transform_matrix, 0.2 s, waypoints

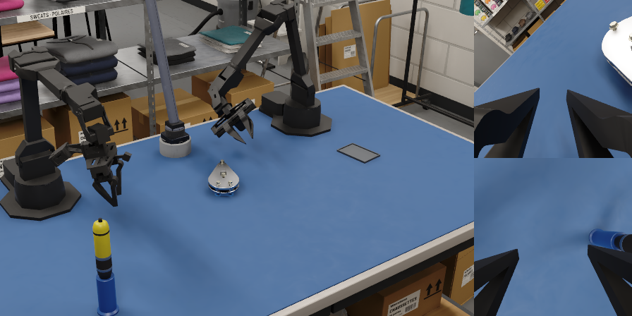R 485 -441 208, 20 11 -97, 83 -55 11, 62. L 220 121 99, 91 -6 -40, -33 -70 -64, 24. Camera 1790 -1032 1016, -73 52 -45, 58 82 1
right matrix: 0.527 0.825 0.204 0.485 0.825 -0.554 0.109 -0.441 0.203 0.111 -0.973 0.208; gripper: 0.062
left matrix: 0.240 -0.327 0.914 0.220 -0.714 -0.698 -0.062 0.121 0.658 -0.637 -0.401 0.099; gripper: 0.024

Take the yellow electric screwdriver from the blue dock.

right matrix: 0.692 0.670 0.269 0.499 0.676 -0.732 0.082 -0.460 0.252 0.125 -0.960 0.220
left matrix: 0.374 -0.298 0.878 0.228 -0.787 -0.603 0.131 0.143 0.491 -0.740 -0.460 0.103; gripper: 0.040
